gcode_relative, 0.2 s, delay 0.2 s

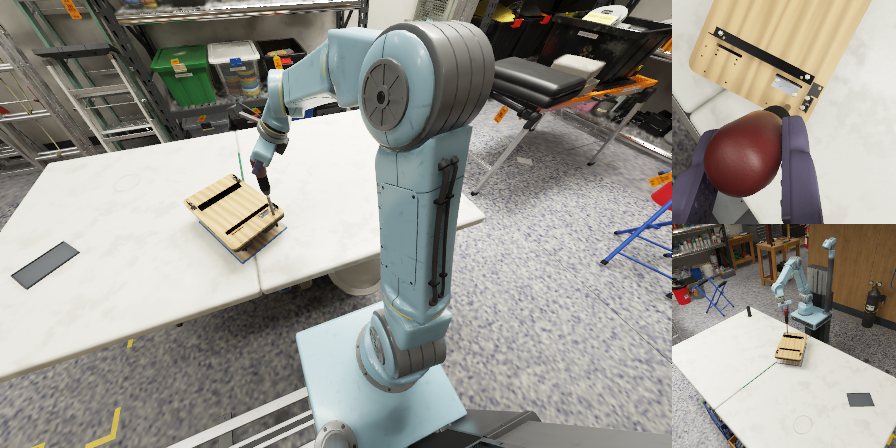R 547 179 296, 21 48 -85, 92 -38 1, 34. Base. Camera 11 159 654, 59 -21 -78, -34 -94 0

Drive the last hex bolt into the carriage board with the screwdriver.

G91 G1 X0.0 Y0.0 Z0.0 A0.0 B0.0 C0.0 S25.8
